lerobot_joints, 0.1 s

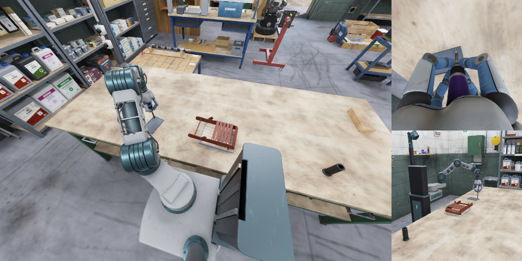R joints 23 37 43 78 2 58 101, 445 -477 113, -1 -3 -100, -96 -30 1, 21, tips 0 -20 155, 19 0 156, 0 20 155, -19 0 154. Torso joints 572. Base. Head -75 54. Camera -41 92 775, 15 -57 -81, -97 -26 0
{"j1.pos": 22.7, "j2.pos": 37.1, "j3.pos": 42.8, "j4.pos": 78.3, "j5.pos": 1.8, "j6.pos": 57.7, "j7.pos": 101.4, "grip.pos": 13, "thumb_x.pos": 0.0, "thumb_y.pos": -19.7, "thumb_z.pos": 155.4, "index_x.pos": 19.3, "index_y.pos": 0.0, "index_z.pos": 155.7, "middle_x.pos": 0.0, "middle_y.pos": 20.1, "middle_z.pos": 155.4, "ring_x.pos": -19.3, "ring_y.pos": 0.0, "ring_z.pos": 154.4, "t1.pos": 572.3, "forward.pos": 0.0, "left.pos": 0.0, "turn_left.pos": 0.0, "pan.pos": -75.0, "tilt.pos": 54.0}

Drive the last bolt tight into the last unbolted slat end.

{"j1.pos": 22.9, "j2.pos": 36.8, "j3.pos": 42.7, "j4.pos": 77.6, "j5.pos": 1.6, "j6.pos": 58.3, "j7.pos": 101.6, "grip.pos": 4, "thumb_x.pos": 1.0, "thumb_y.pos": 2.4, "thumb_z.pos": 142.4, "index_x.pos": -19.7, "index_y.pos": -2.0, "index_z.pos": 125.7, "middle_x.pos": 3.0, "middle_y.pos": -17.9, "middle_z.pos": 126.4, "ring_x.pos": 15.7, "ring_y.pos": -2.0, "ring_z.pos": 129.4, "t1.pos": 572.4, "forward.pos": 0.1, "left.pos": 0.0, "turn_left.pos": 0.0, "pan.pos": -75.0, "tilt.pos": 54.0}
